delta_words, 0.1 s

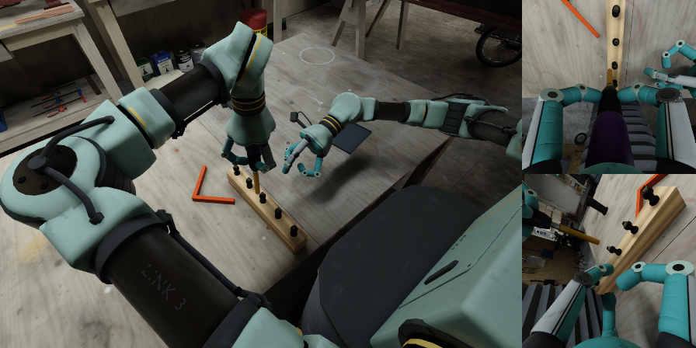R 47 534 435, -73 37 -57, 30 93 23, 10, tips 0 0 147, 17 10 109, -16 10 108. L -35 426 370, 0 100 -1, 39 1 92, 24, tips 0 21 132, 16 -10 132, -17 -10 132. Base. Camera 661, -4 78 62, 100 5 0

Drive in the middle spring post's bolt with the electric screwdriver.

R right 0 tipaway 0 open 1i500500500m500500500 L right 12 down 8 away 9 tipaway 0 close 15t500493496i489506492m511506493 B500500500
